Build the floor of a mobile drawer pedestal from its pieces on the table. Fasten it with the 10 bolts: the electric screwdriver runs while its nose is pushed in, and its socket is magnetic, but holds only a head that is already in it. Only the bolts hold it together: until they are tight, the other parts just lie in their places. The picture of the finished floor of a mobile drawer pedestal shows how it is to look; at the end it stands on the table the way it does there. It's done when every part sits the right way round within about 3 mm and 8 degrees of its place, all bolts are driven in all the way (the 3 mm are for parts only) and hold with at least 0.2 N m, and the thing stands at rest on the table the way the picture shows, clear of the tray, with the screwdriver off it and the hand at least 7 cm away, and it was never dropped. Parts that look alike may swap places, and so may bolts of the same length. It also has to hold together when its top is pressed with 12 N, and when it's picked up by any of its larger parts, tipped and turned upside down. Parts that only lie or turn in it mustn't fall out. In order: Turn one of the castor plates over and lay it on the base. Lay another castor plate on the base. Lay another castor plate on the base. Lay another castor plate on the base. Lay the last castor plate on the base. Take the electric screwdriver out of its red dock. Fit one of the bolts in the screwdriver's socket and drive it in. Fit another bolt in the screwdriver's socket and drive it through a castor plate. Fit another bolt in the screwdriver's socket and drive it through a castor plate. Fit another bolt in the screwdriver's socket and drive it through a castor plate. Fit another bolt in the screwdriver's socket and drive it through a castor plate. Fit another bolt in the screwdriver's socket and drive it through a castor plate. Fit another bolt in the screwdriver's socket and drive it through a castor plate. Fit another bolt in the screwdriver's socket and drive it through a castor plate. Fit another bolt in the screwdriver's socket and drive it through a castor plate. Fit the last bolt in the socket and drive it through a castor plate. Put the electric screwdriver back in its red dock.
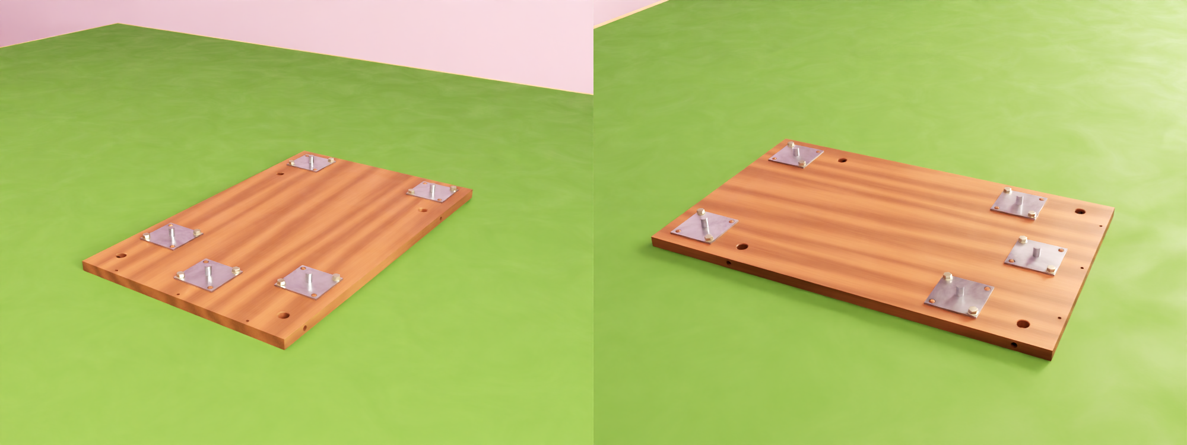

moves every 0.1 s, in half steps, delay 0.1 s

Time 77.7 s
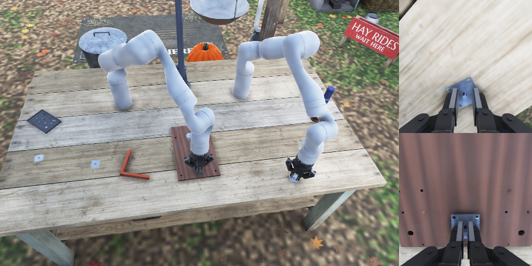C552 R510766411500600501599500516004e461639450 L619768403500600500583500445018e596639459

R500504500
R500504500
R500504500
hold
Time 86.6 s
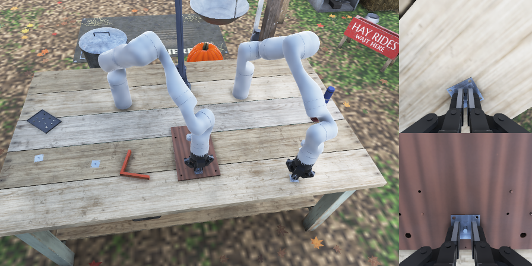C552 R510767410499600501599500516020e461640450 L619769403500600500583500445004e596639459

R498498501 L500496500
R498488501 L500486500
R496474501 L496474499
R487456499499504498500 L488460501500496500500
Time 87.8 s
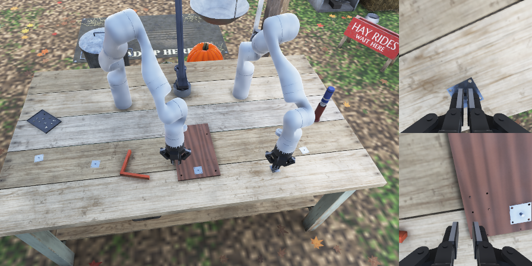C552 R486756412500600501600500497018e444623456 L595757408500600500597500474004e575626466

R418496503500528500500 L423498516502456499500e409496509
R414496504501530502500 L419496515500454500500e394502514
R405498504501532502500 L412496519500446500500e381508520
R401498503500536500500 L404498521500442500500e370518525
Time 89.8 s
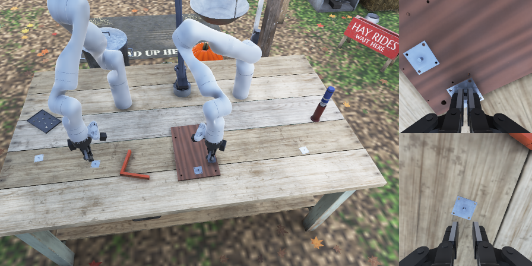C552 R390758417501600500535500406018e403613460 L525761422501600500533500594004e497649488

R502506499500502500500
hold
L500500500500498500500
hold
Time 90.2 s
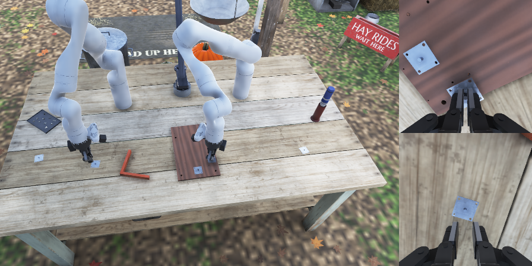C552 R390759417501600500533500406018e403614459 L525760422501600500533500594004e497648488

hold
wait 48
R500502500
R502512501 L500504500
R505522505 L500508500501500502500
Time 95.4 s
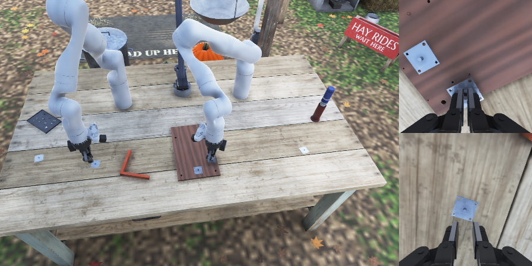C552 R390759417501600500533500406018e403614459 L525761422501600500532500595004e497649488

R505528505 L502514499
R507526502 L501514498
R507524504 L500514500
R507520504 L500510500
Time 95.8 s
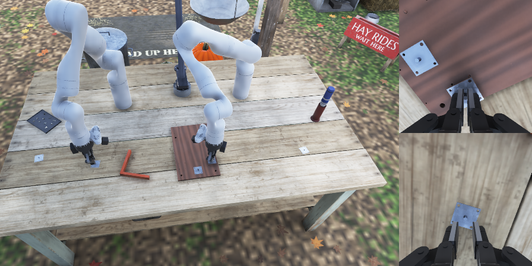C552 R391764418501600500533500406018e403616455 L525763422500600500532500595004e497650487

R502514501 L502510499
R501512502 L502508499
R499508498 L502508499
R500506500 L500506500
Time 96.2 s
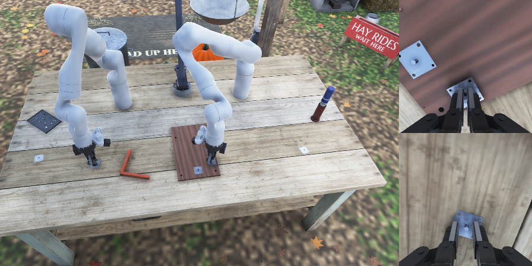C552 R392768419501600500533500406018e402618453 L526765422500600500532500595004e497651486

L500506500
L500504500
L501506502
R499500498
hold
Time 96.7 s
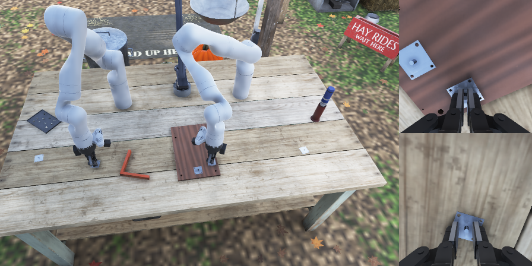C552 R392769419501600500533500406018e402618452 L526766421500600500532500595004e497651485

R500500500500500500482 L501508502
hold
L500504500500500500500
hold
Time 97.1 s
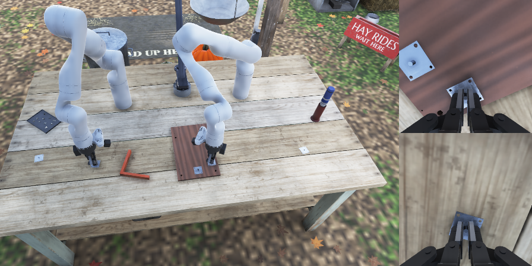C552 R392769419501600500533500406006e402618452 L526767422500600500532500595004e497651485

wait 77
L500504500500502500514
L500504500500502500512
L500504500500500500500
hold
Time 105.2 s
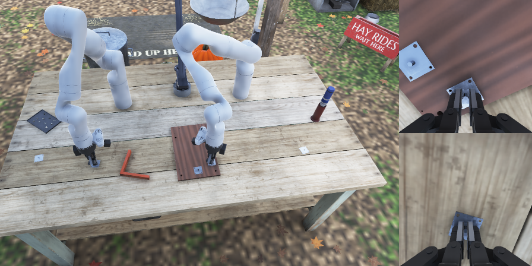C552 R392769419501600500533500406004e402618452 L526767422500600500533500594020e497651485

hold
R500490500 L500492500
R500478500500498500500 L502480501
R508464498498486501500 L509462502
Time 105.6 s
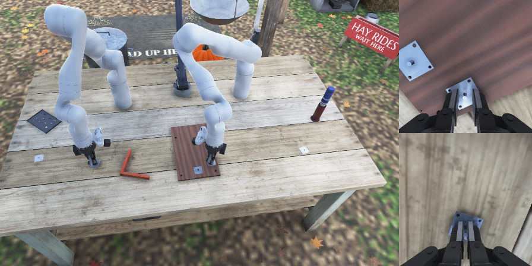C552 R392768419501600500533500406004e402618453 L526766422500600500533500594018e497651485

R520456498500472500500 L522456504500498500500
R548456499501464502500e532476532 L548458507e523470500
R574466497502464501500 L578468511500496500500
R594480500502462501500 L596478516500494500500
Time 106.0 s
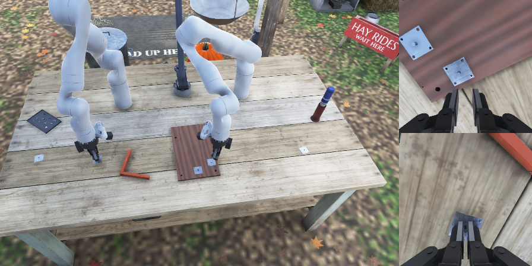C552 R397760418501600500549499413004e405613460 L531758423500600500532500595018e500645487

R602488500500462500500 L599486518500494500500e543478475
R606494501500462500500 L604494522502492499500
R606492499500462500500 L604496522502492499500
R603492497500462500500e545502504 L606496522500492500500e550486465
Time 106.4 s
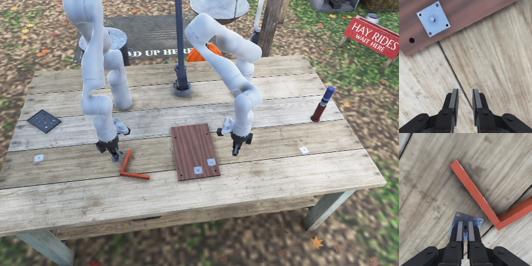C552 R421756418500600501574500432004e415611463 L555755427500600500527500596018e509639482

R603494496499462498500 L606496520500490500500
R601496496501462498500 L607496519499488498500
R601498496502460499500e544512494 L604496520499490498500
R603498497500460500500 L603496518500490500500
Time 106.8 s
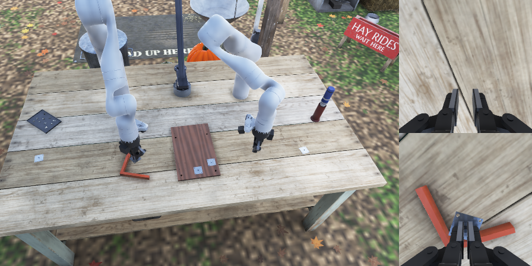C552 R443755417501600501590500456004e423613462 L578754431500600500520500598018e521636474

R605498497500462500500 L605496518502490499500e564502461
R601496496500462500500 L605498518502490499500
R601494496500460500500 L605500518500488500500
R599496497499460498500 L609500519499488498500e575508464
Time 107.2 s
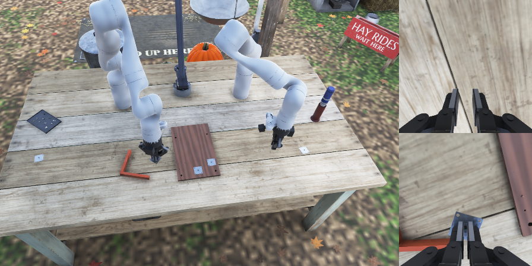C552 R465754417500600501599501484004e433616461 L600753435500600501512499599018e536636466

R598500499499462498500 L606502520499490498500
R587506500500464500500 L601502519500492500500
R577510499500462500500 L596500516500492500500e573514473
R553520497500462500500 L585502513499492498500
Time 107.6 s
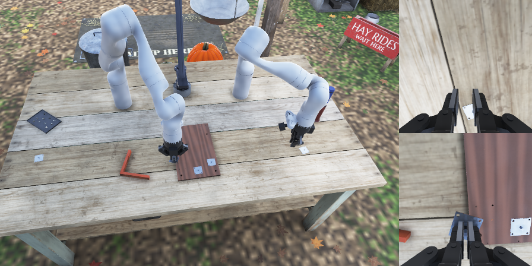C552 R485755416500600501599500513004e442621457 L623753439500600500505500600018e553637459

R534526496499464498500 L574506512499492498500
R516528498499464498500e510518485 L557514509500494500500
R506520498499466498500 L539520505500496500500
R500512500500478500500 L520522503500496500500
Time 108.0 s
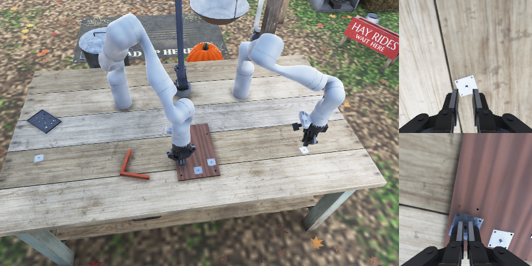C552 R492759416499600501593500537004e446627453 L636755442500600501500499600018e566641454

L507518502
L501512502
hold
hold
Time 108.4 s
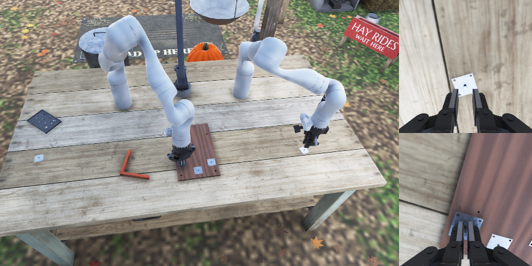C552 R492761416499600501589500546004e446628452 L639759442500600501499499600018e570643452

hold
hold
hold
R500500500500498500500
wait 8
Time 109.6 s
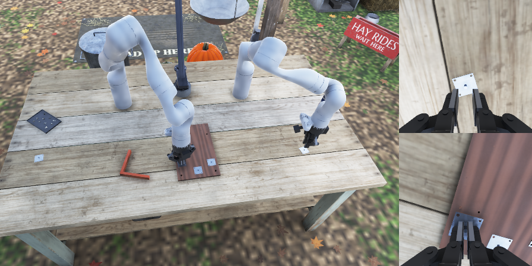C552 R492761416499600501589500546004e446628452 L639759442500600501499499600018e569643452

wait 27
R500502500 L500504500
R500506500 L502514499
R501510502 L504524501
R501514502499500498500 L506528500
R502514499 L506526500e507520488
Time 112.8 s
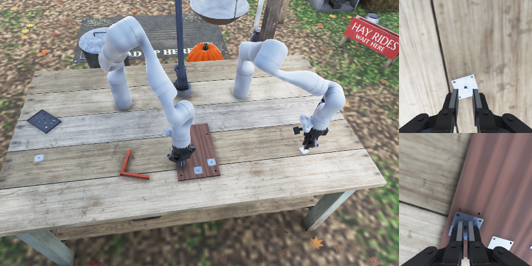C552 R492762416500600501589500546004e446628452 L639762442500600501499499600018e570645451

R500514500 L506524500
R502510499 L506520500
R502510499 L504516501
R500508500 L502512499
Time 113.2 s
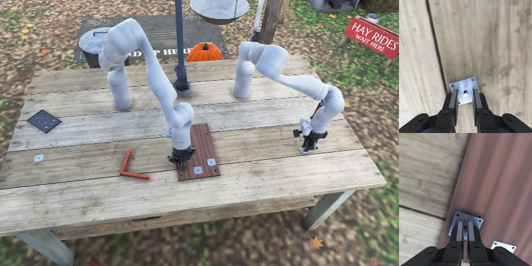C552 R492765416500600501589499546004e447629451 L640767442500600501499499600018e572649449

R500508500 L500506500
R500506500 L498504501
R501506502 L500502500
R500504500
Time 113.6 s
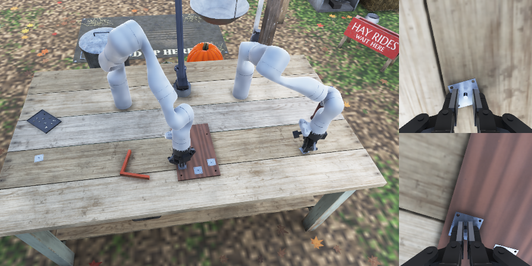C552 R492767416500600501589499546004e448630450 L641769442500600501499499600018e573649449

R498504501
R499504498
hold
R500504500
L500500500500500500482
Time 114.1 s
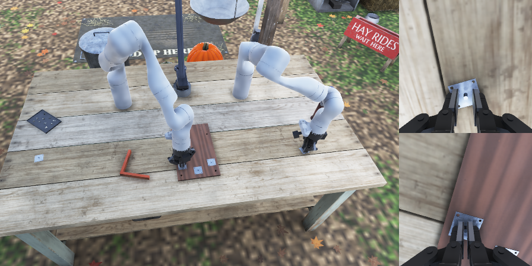C552 R492767416500600501589499546004e448631450 L641769442500600501499499600018e573650449

hold
hold
hold
hold
